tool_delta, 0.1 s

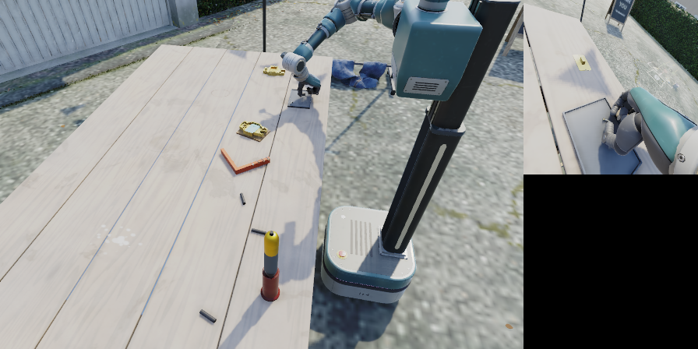R 195 770 1331, -6 99 13, 89 0 46, 5, tips 17 32 107, 18 62 108, 6 43 74, -10 41 66, -21 39 59. Base. Camera 1538, 0 69 73, 100 1 0

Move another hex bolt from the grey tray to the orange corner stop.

R500500505500500500501t500500500i500499500m500500500r500500500l500500500 B500500500
